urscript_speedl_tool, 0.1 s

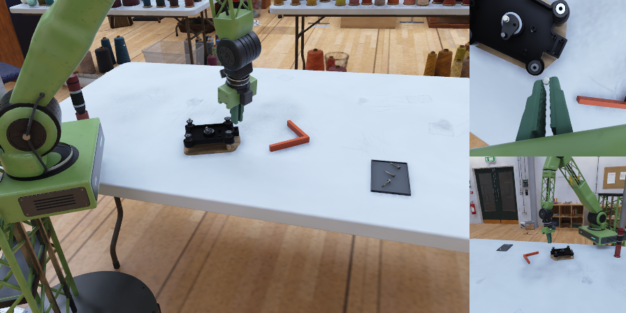R -31 561 1111, -8 97 21, 73 -8 68, 8. Base. Camera 653, -3 52 85, 100 7 0

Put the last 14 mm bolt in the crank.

speedl(in_tool([0.090, -0.019, 0.021, 0.25, 0.45, -0.53]), a=5)
rq_move(254)
set_base([0.000, 0.000, 0.00])
